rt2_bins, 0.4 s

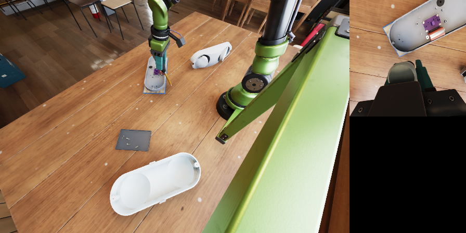R 378 126 160, 8 4 -100, 38 -92 -1, 34. Camera 21 451 527, 30 -36 -88, -77 -64 0

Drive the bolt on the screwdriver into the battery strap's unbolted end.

0 154 93 142 154 70 145 254
